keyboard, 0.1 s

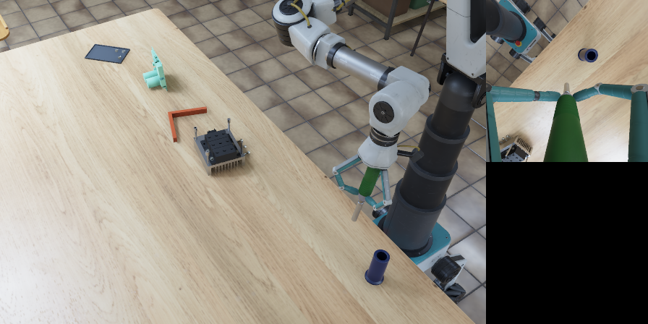R 298 942 782, -4 100 -3, -66 -5 -75, 23, tips 0 -18 165, 14 9 165, -16 9 165. Base. Camera 1141, 1 72 69, 100 -1 0

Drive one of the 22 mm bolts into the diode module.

> a13 w19 q6 j1 x15
